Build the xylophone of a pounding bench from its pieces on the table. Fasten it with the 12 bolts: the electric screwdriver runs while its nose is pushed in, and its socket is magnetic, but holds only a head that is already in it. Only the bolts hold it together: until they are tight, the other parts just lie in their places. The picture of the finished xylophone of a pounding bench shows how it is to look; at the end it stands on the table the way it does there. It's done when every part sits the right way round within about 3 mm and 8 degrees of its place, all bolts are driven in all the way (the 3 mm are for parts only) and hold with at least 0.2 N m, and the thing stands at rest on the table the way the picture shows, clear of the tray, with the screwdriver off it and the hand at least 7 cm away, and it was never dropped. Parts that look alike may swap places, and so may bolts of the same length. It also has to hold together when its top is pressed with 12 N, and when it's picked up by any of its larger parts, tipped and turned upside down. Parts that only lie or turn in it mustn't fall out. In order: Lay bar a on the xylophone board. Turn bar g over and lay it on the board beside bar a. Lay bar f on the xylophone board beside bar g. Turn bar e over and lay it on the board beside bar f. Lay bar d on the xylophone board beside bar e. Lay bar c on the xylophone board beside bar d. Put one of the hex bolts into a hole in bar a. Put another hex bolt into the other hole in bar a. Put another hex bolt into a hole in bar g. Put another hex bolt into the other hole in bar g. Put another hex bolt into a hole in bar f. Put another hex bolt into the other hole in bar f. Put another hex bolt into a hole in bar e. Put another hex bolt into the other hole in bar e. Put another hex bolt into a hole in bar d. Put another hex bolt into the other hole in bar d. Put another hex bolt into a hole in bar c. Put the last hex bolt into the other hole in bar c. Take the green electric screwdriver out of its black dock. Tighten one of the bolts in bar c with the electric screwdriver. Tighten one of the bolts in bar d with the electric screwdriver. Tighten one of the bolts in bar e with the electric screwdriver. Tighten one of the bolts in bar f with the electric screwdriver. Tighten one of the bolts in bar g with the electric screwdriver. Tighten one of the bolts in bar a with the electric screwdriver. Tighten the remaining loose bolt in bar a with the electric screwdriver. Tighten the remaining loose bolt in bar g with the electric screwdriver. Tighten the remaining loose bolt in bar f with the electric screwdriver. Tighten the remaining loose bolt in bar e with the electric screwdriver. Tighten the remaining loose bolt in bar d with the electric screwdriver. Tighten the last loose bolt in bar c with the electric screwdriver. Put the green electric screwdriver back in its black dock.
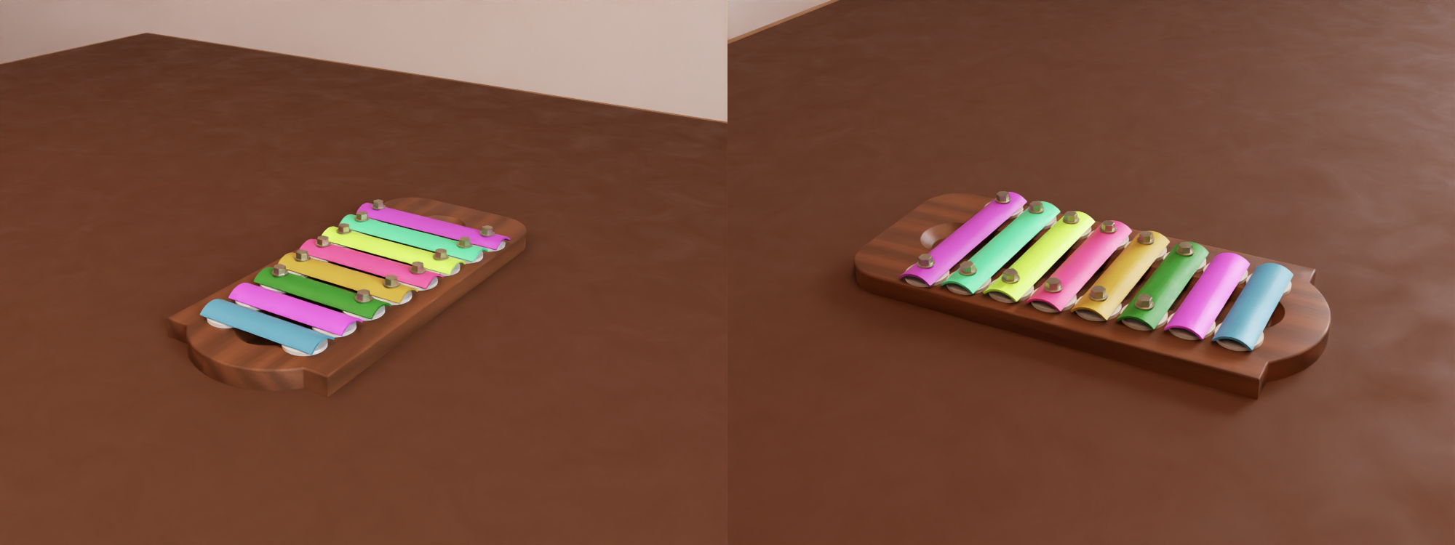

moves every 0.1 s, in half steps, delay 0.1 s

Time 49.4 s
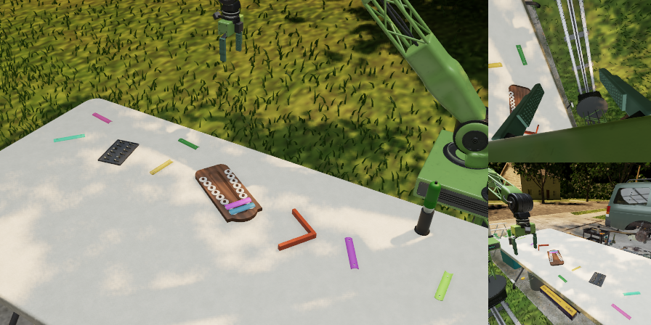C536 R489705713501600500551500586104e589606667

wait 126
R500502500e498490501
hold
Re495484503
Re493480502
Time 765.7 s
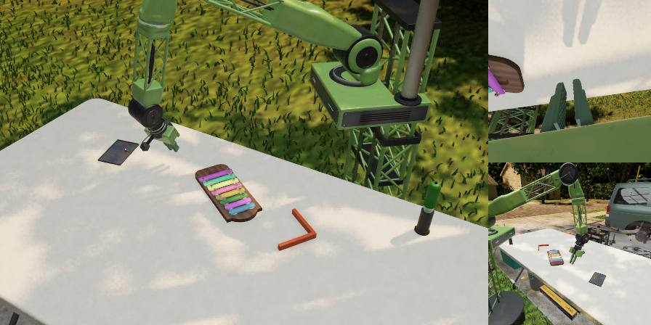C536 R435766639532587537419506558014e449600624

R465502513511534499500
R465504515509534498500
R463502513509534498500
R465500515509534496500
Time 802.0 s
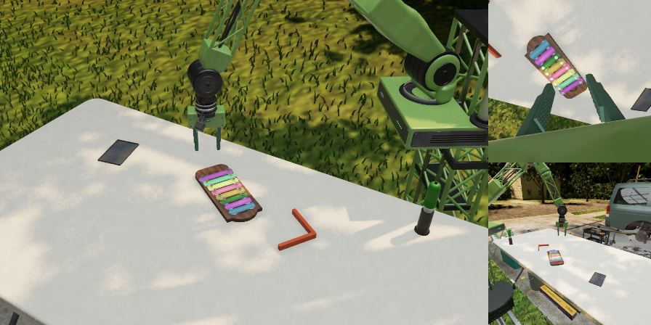C536 R476725578499600500400499493056e535563595

B443536483
B441536483
B440537483
B438536482
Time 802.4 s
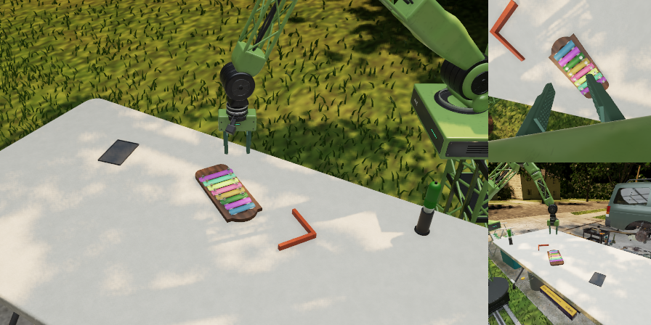C536 R499726573499600500400499498056e560563586

B437535482
B436535482
B435535482
B434534481
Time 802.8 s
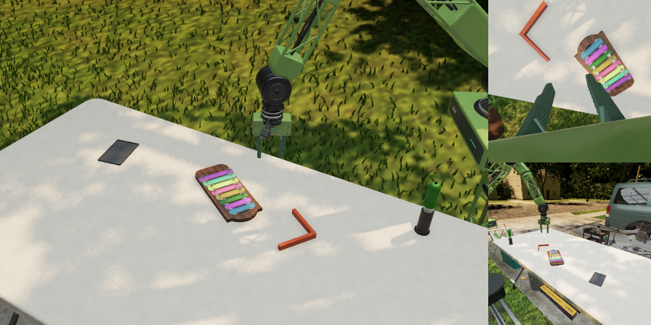C536 R526726568500600500400499504056e586563578

B434532481
B434532482
B434530483
B435528483
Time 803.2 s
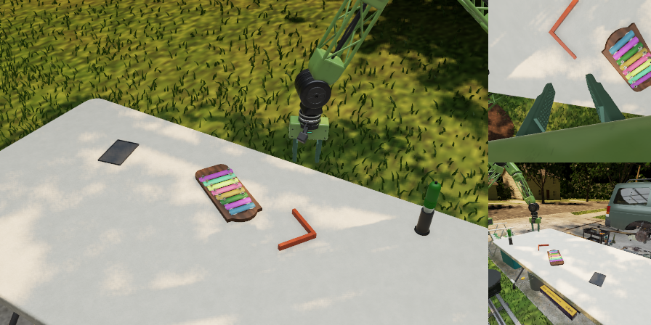C536 R553726563500600501400499509056e614563570

B436528482
B437526482
B438524483
B439523484
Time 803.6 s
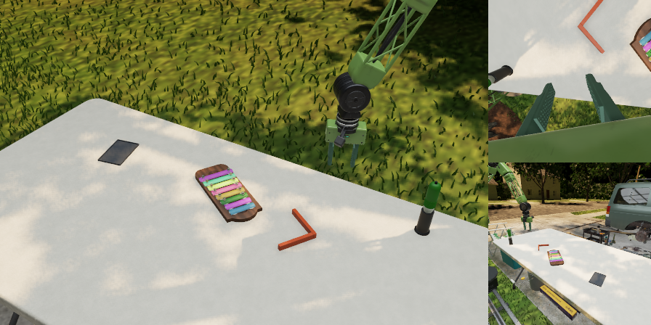C536 R578725559499600500401499515056e640563562

B441522485
B443520485
B446518485
B448517486
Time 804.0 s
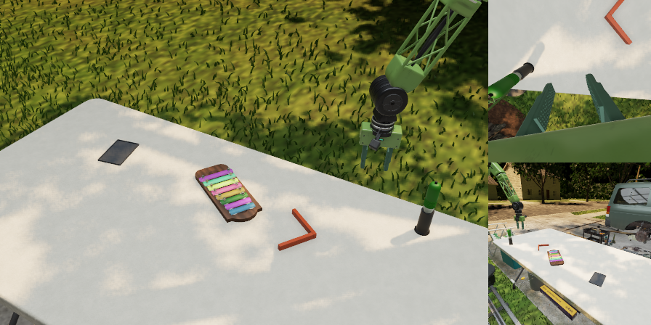C536 R601725555499600501402499519056e663563555

B451515488
B454514488
B457512489
B460511490
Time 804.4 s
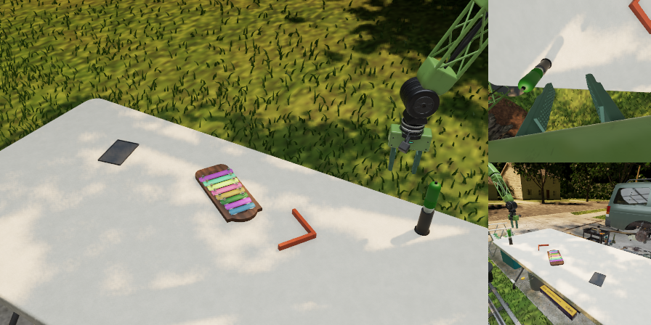C536 R620726551500600501403499523056e682563550

B464510490
B468508491
B472507492
B475506494
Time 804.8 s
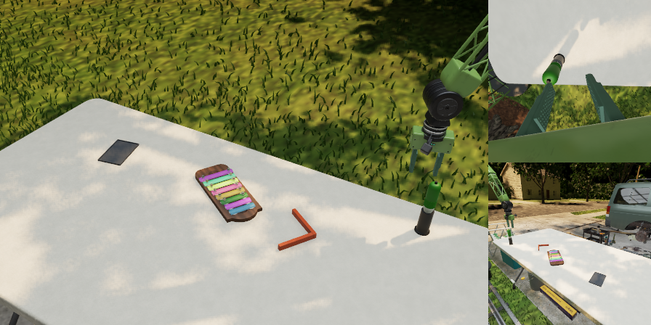C536 R632725550500600501403499525056e693563547

B479505495
B483504496
B487503496
B491502497
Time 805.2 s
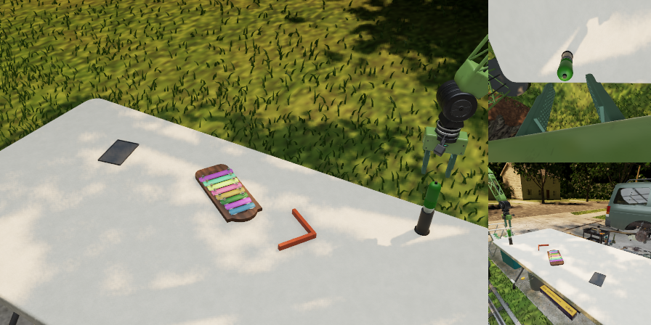C536 R641726548500600501404499527056e702563544

B495501499
hold
hold
hold
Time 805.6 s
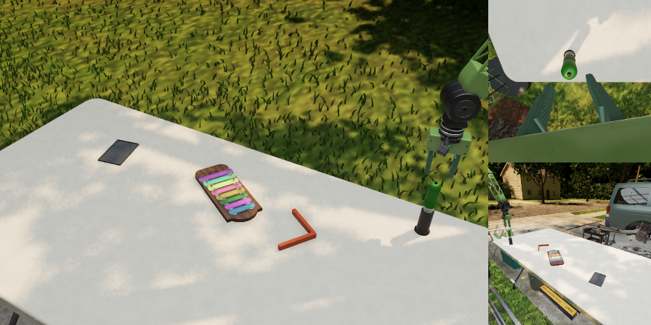C536 R642726548500600501404499527056e704563544

hold
hold
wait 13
R501512496
R500530492
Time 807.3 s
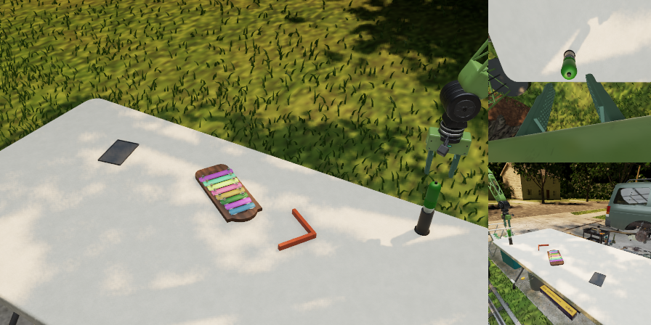C536 R642726548500600501404499527056e704563544

R498552493
R499572498
R498574501
R499566502
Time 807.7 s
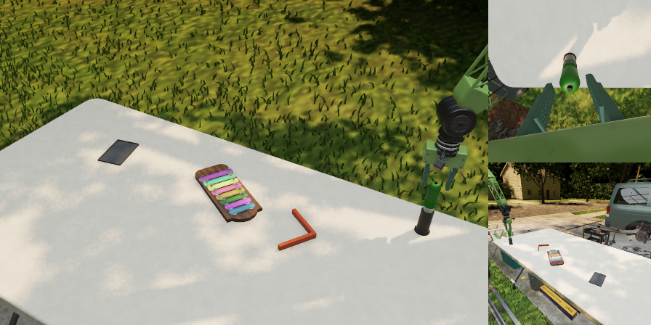C536 R642741547500600501404500527056e695573543

R500550500
R500536500
R501526498
R500518500
